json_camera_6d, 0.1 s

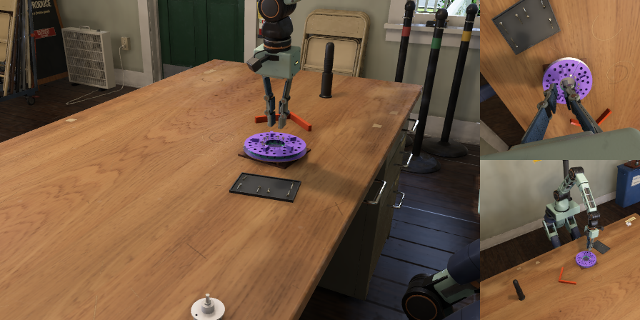R 93 -104 1151, 4 85 53, -88 -22 42, 16. Base. Camera 509, 1 -91 -42
{"arm": {"position": [0.093, -0.104, 1.151], "rotation": [-0.467, 0.480, -0.742, -0.883, -0.218, 0.415], "gripper": 0.016}, "base": [0.000, 0.000, 0.000]}

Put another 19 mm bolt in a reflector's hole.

{"arm": {"position": [0.082, -0.092, 1.120], "rotation": [-0.435, 0.276, -0.857, -0.899, -0.187, 0.396], "gripper": 0.022}, "base": [0.000, 0.000, 0.000]}
